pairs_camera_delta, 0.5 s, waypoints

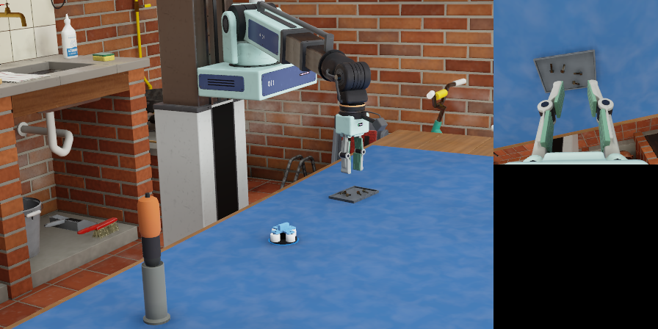R 266 3 2080, 2 97 24, -74 18 -65, 33. Base. Camera 1379, -4 -97 -25

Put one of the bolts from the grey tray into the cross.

position x=+4 y=+3 z=+5 rotation rx=-7.7 ry=-38.6 rz=+1.9 grip=-16
